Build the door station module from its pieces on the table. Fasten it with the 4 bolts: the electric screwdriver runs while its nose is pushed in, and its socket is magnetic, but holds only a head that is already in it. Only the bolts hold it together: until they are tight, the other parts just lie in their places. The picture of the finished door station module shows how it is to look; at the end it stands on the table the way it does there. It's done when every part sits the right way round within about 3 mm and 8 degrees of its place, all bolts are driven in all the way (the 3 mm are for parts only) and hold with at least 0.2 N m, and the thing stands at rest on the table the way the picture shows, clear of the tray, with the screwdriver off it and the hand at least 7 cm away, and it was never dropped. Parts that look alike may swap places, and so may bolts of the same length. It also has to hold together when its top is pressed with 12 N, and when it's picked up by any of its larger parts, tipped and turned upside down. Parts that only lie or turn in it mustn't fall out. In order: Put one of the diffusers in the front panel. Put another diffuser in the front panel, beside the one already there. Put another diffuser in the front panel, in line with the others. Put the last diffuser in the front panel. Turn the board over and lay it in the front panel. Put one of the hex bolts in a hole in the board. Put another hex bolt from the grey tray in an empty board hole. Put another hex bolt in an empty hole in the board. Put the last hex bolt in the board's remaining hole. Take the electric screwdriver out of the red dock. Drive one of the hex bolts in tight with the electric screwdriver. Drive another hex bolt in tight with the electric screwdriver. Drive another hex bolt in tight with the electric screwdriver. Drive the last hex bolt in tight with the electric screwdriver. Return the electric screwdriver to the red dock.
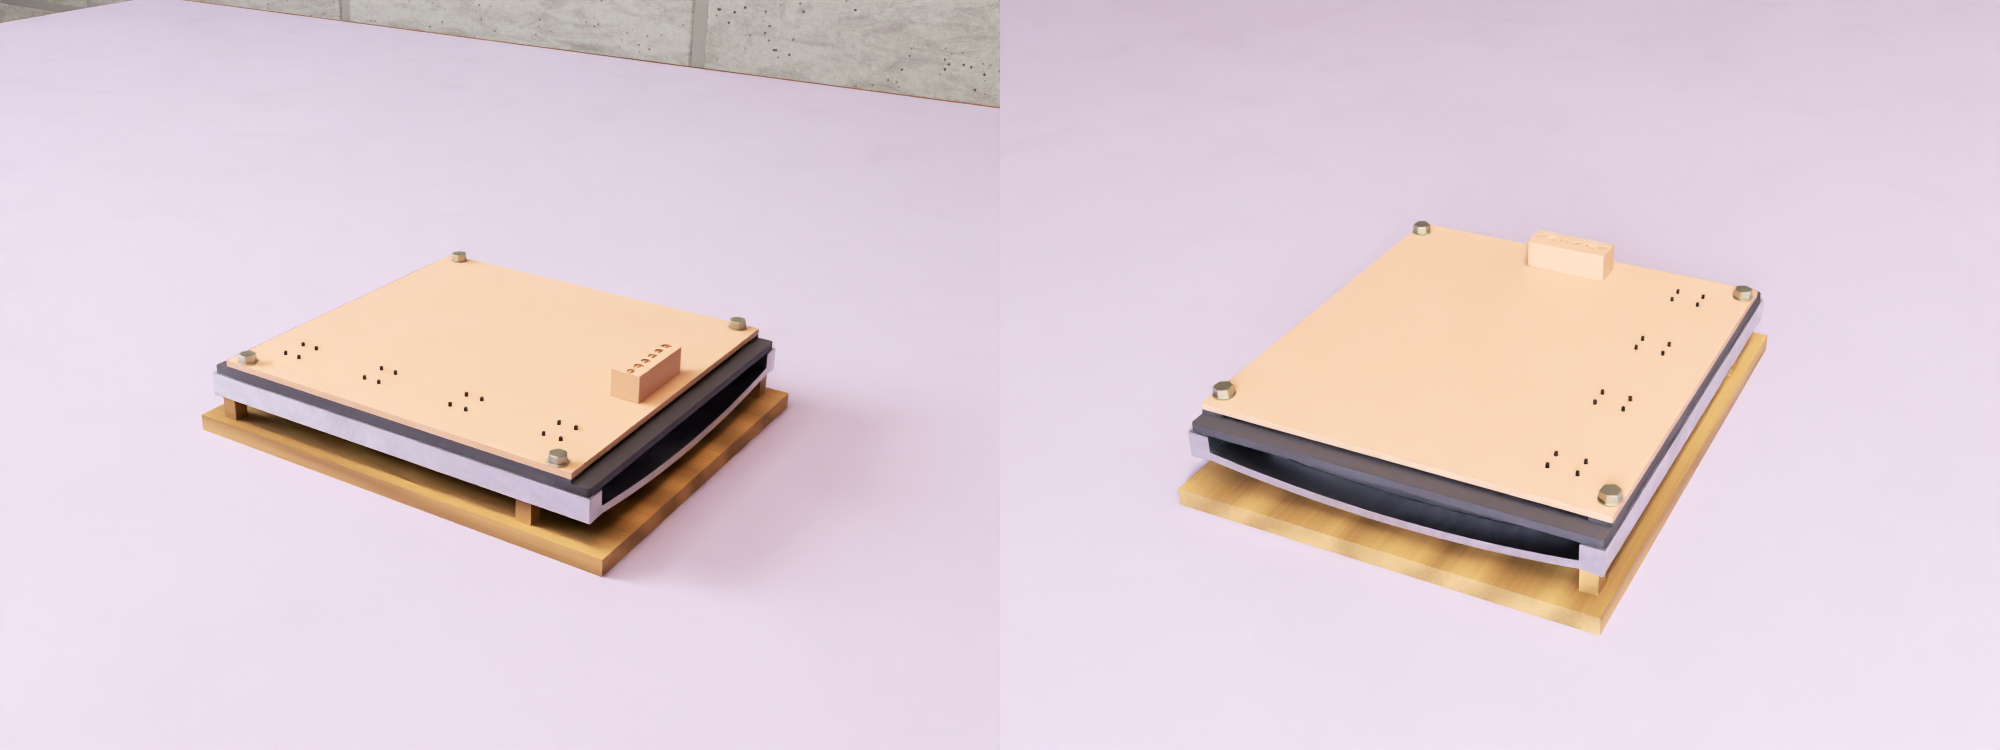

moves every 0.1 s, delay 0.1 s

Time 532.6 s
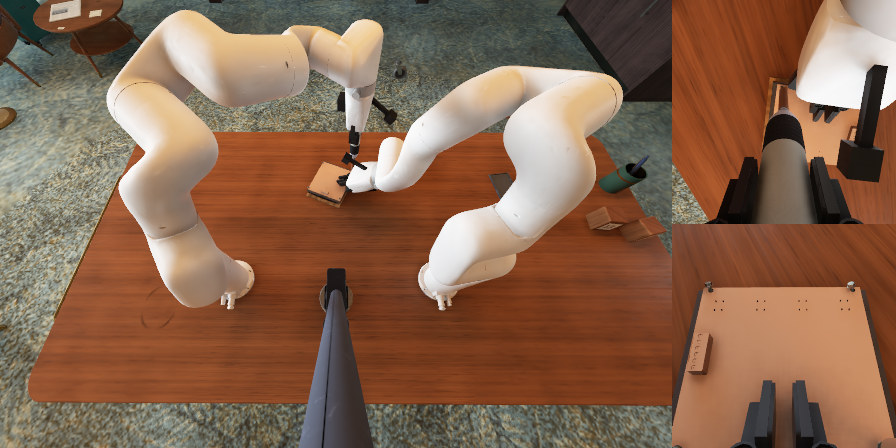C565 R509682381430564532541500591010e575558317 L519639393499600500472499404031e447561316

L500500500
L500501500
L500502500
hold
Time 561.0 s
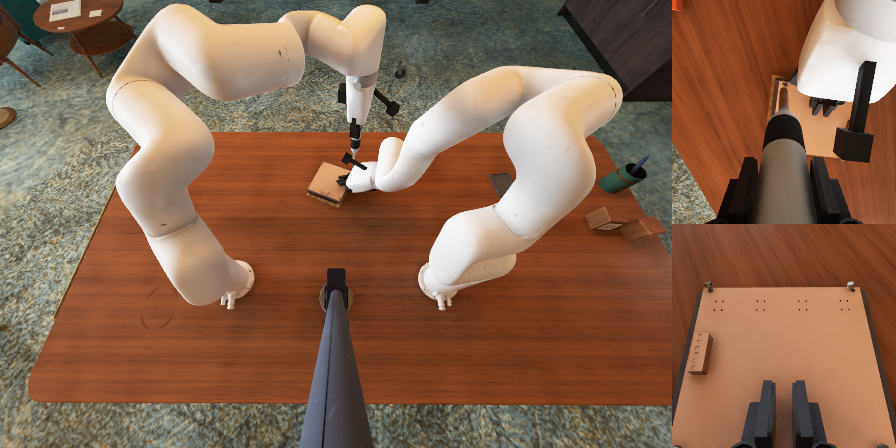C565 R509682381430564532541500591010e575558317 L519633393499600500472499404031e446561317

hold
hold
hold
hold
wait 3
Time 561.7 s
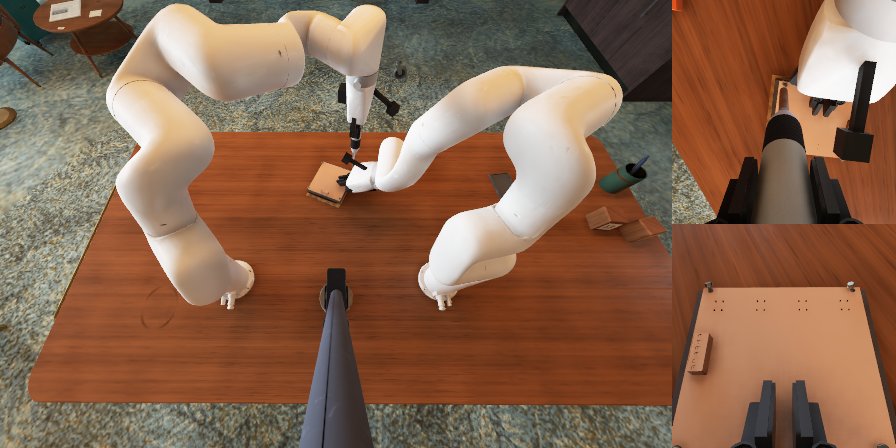C565 R509682381430564532541500591010e575558317 L519633393499600500472499404031e446561317

hold
hold
hold
hold
hold
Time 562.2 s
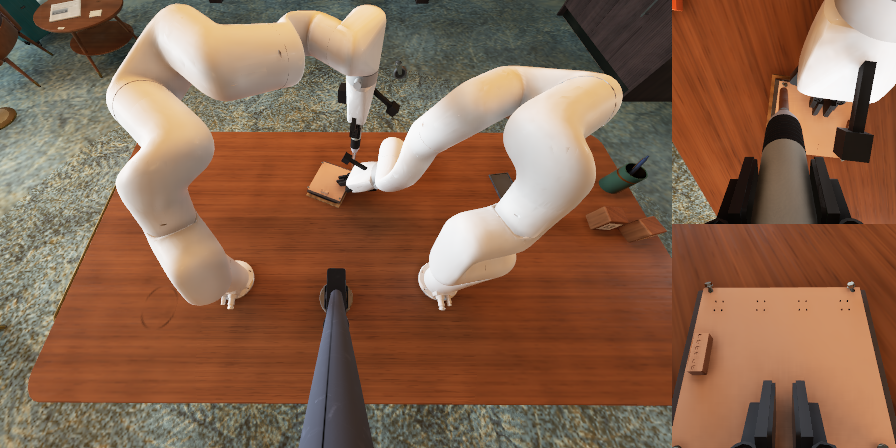C565 R509682381430564532541500591010e575558317 L519633393499600500472499404031e446561317

hold
hold
hold
hold
hold
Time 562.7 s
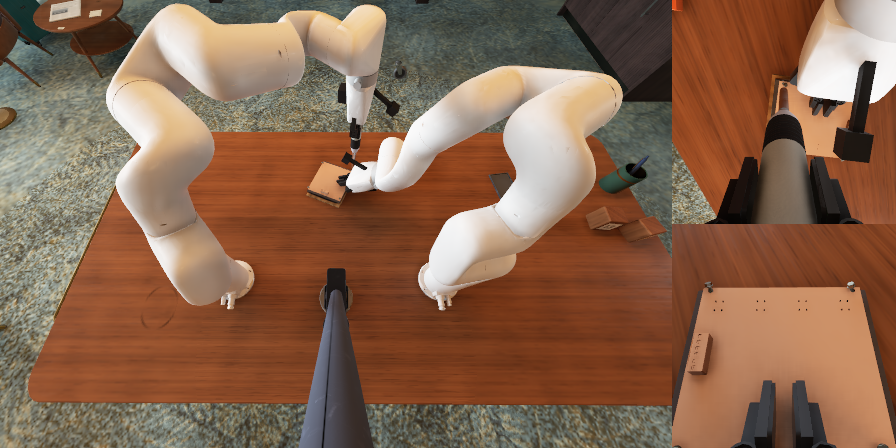C565 R509682381430564532541500591010e575558317 L519633393499600500472499404031e446561317

hold
hold
hold
hold
hold
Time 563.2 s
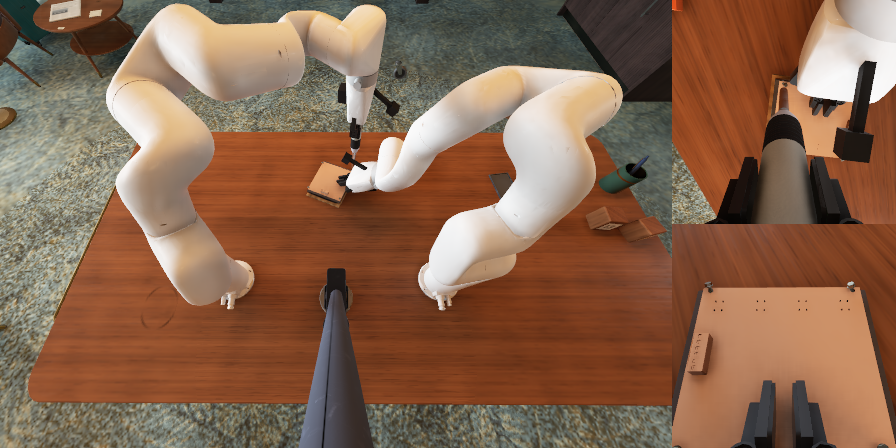C565 R509682381430564532541500591010e575558317 L519633393499600500472499404031e446561317

hold
hold
hold
hold
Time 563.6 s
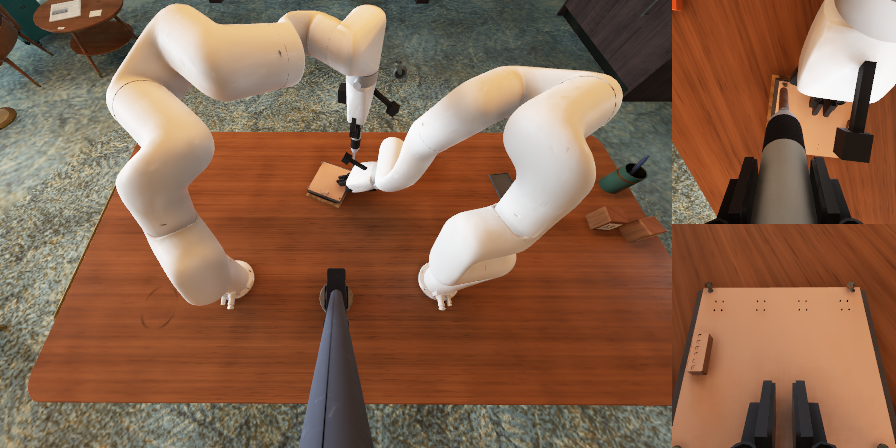C565 R509682381430564532541500591010e575558317 L519633393499600500472499404031e446561317

hold
hold
hold
hold
hold
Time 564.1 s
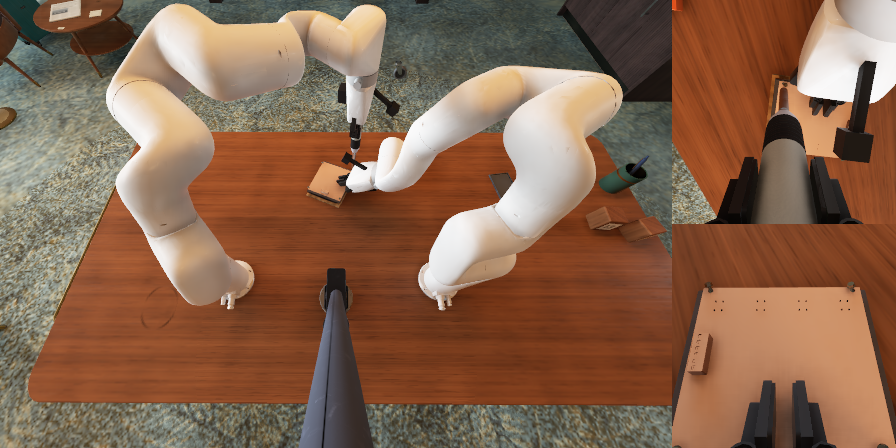C565 R509682381430564532541500591010e575558317 L519633393499600500472499404031e446561317

hold
hold
hold
hold
hold
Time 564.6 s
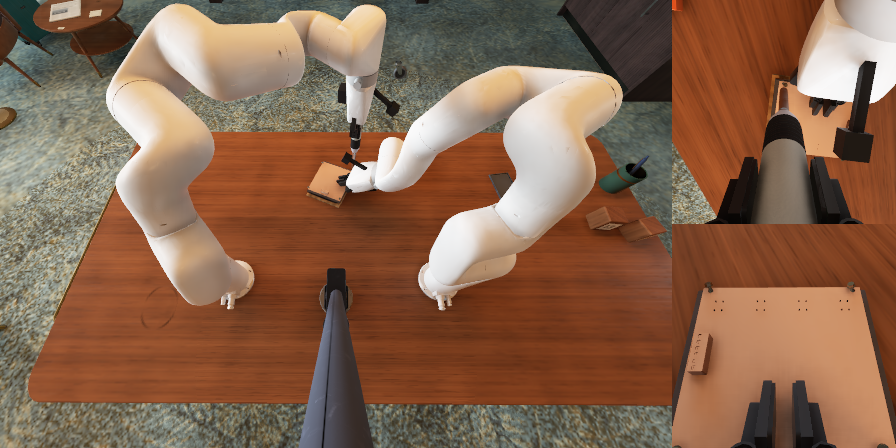C565 R509682381430564532541500591010e575558317 L519633393499600500472499404031e446561317

hold
hold
hold
hold
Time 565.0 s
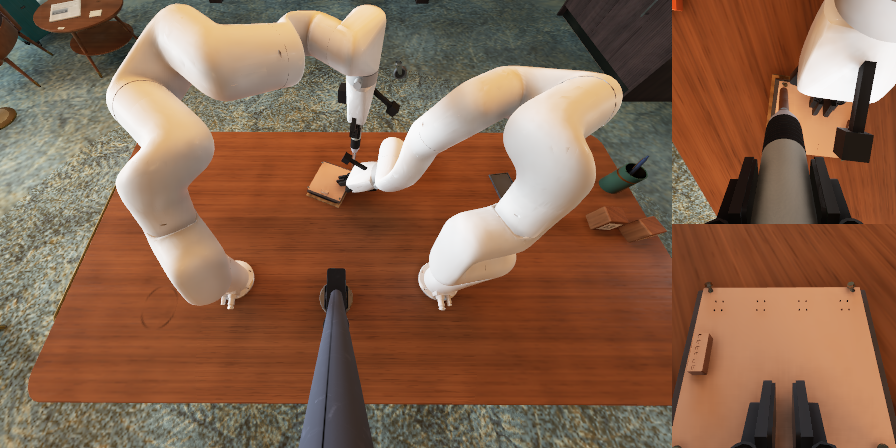C565 R509682381430564532541500591010e575558317 L519633393499600500472499404031e446561317

hold
hold
hold
hold
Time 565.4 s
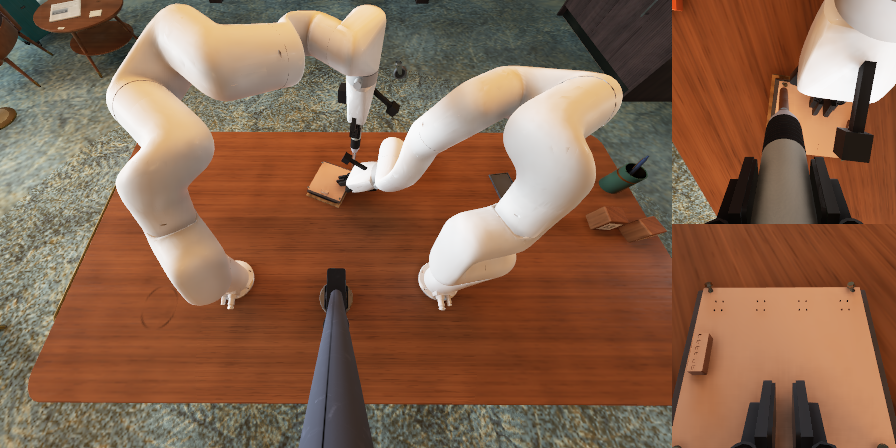C565 R509682381430564532541500591010e575558317 L519633393499600500472499404031e446561317

hold
hold
hold
hold
hold
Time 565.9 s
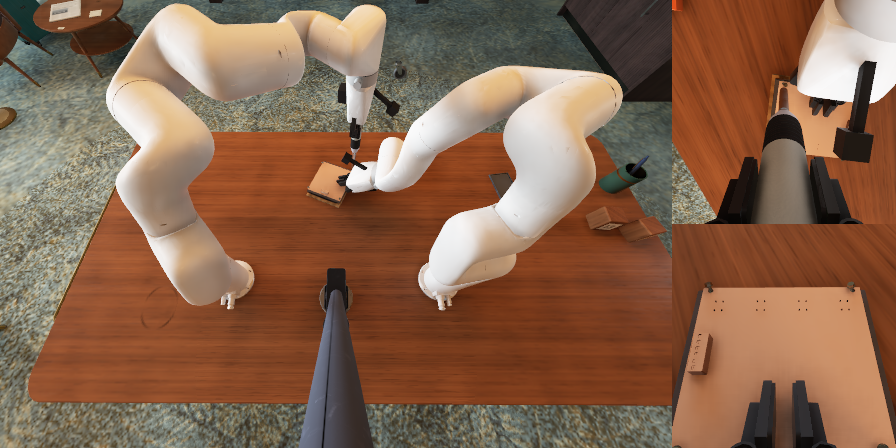C565 R509682381430564532541500591010e575558317 L519633393499600500472499404031e446561317

hold
hold
hold
hold
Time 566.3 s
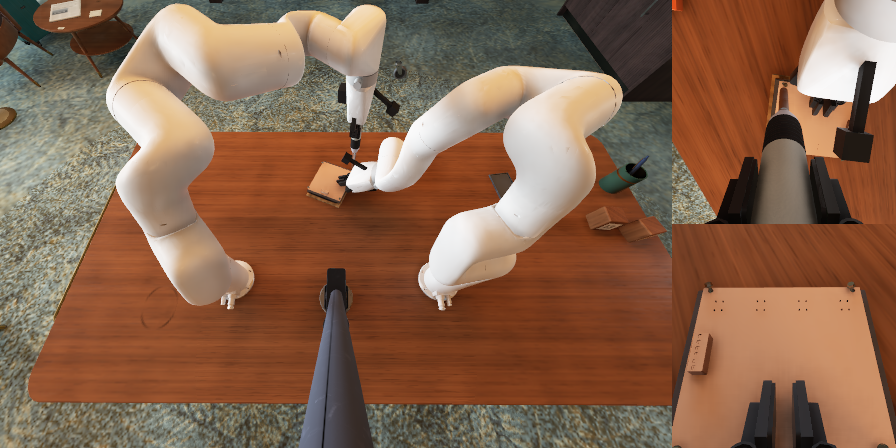C565 R509682381430564532541500591010e575558317 L519633393499600500472499404031e446561317

hold
hold
hold
hold
hold
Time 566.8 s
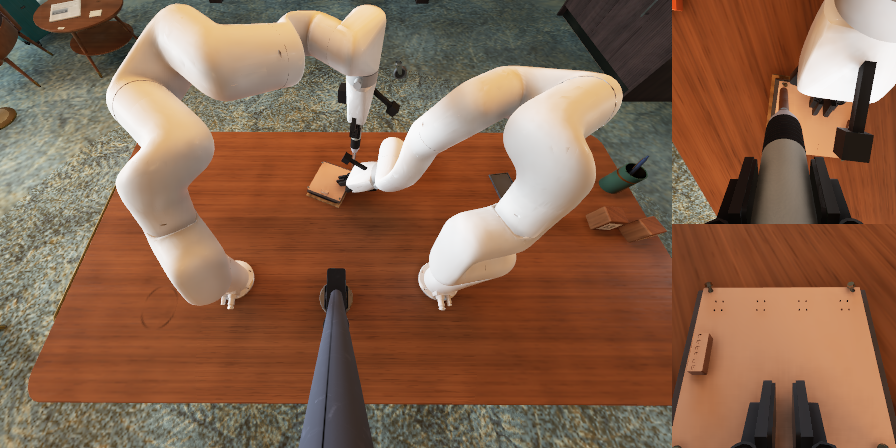C565 R509682381430564532541500591010e575558317 L519633393499600500472499404031e446561317

hold
hold
hold
hold
hold
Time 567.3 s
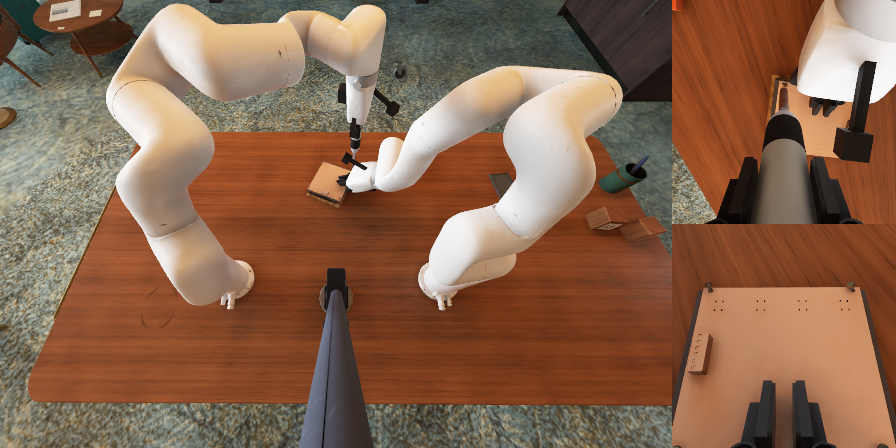C565 R509682381430564532541500591010e575558317 L519633393499600500472499404031e446561317

hold
hold
hold
hold
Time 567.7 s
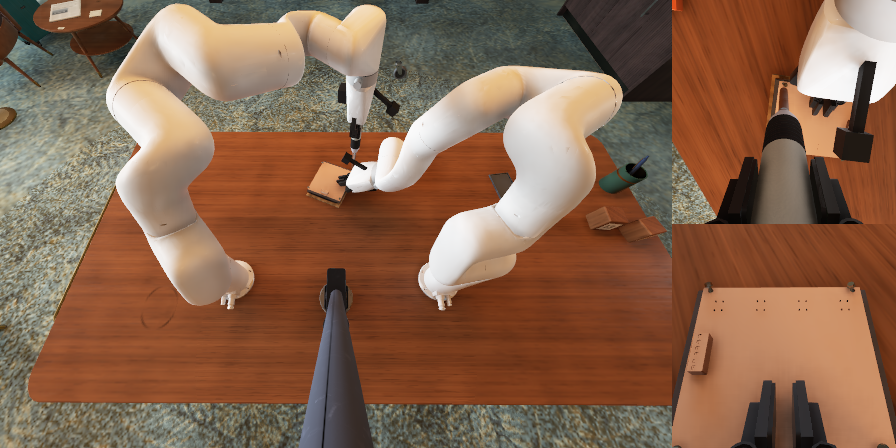C565 R509682381430564532541500591010e575558317 L519633393499600500472499404031e446561317

hold
hold
hold
hold
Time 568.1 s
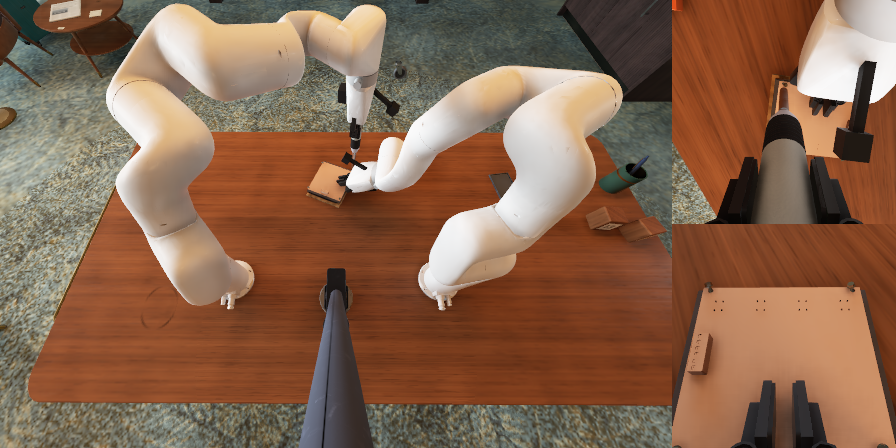C565 R509682381430564532541500591010e575558317 L519633393499600500472499404031e446561317

hold
hold
hold
hold
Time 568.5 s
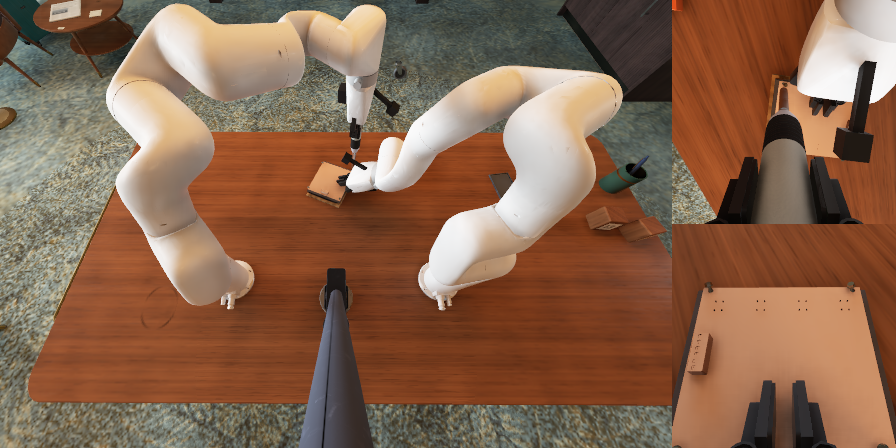C565 R509682381430564532541500591010e575558317 L519633393499600500472499404031e446561317

hold
hold
hold
hold
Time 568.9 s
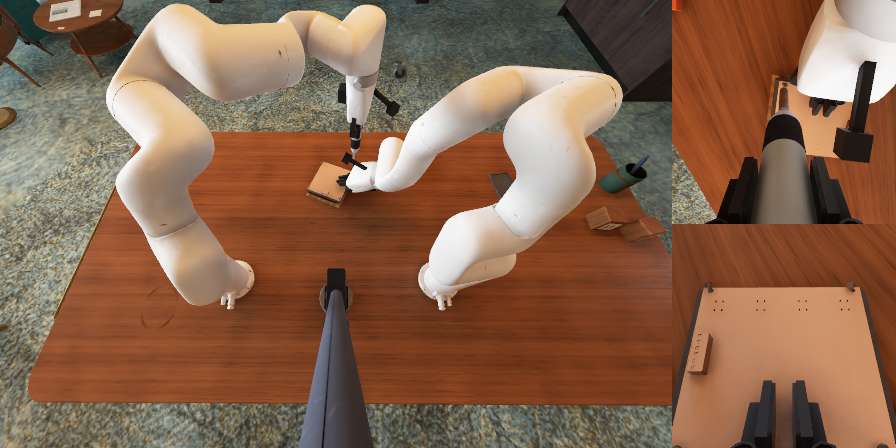C565 R509682381430564532541500591010e575558317 L519633393499600500472499404031e446561317

hold
hold
hold
hold
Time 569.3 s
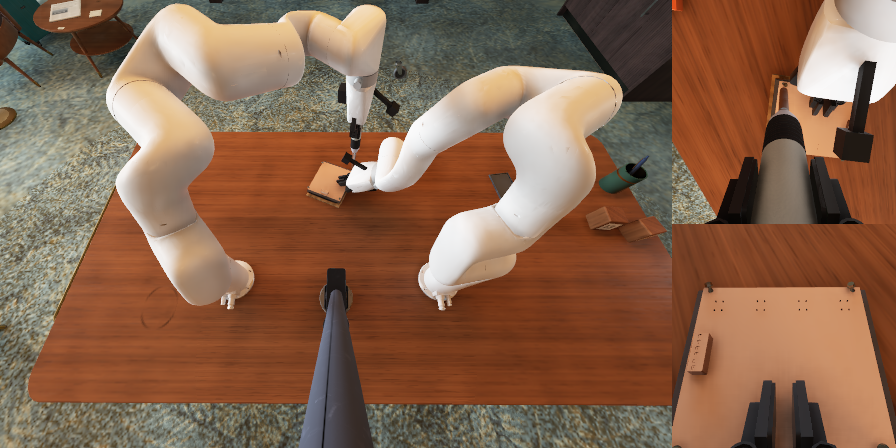C565 R509682381430564532541500591010e575558317 L519633393499600500472499404031e446561317

hold
hold
hold
hold
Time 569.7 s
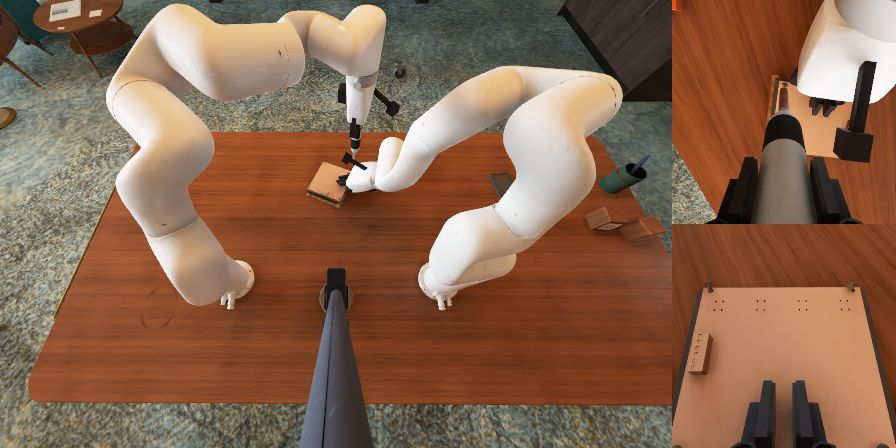C565 R509682381430564532541500591010e575558317 L519633393499600500472499404031e446561317

hold
hold
hold
hold
hold
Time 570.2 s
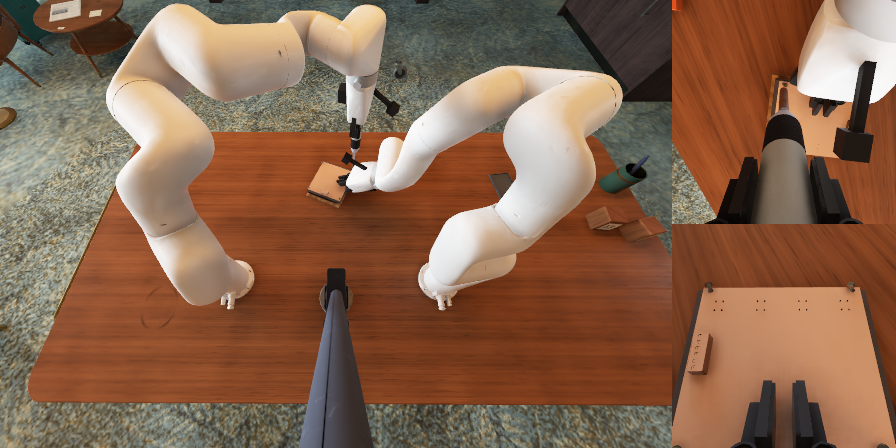C565 R509682381430564532541500591010e575558317 L519633393499600500472499404031e446561317

hold
hold
hold
L500503499
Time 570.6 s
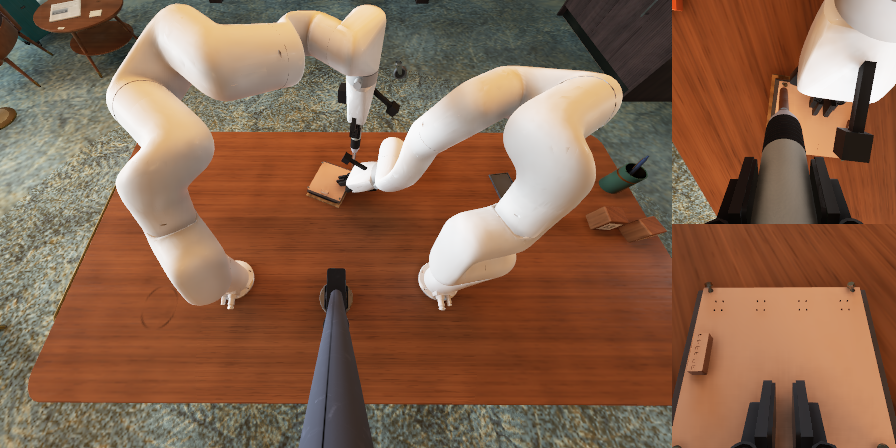C565 R509682381430564532541500591010e575558317 L519633393499600500472499404031e446561317

L500509499
L499513499
L499513498
L500508499
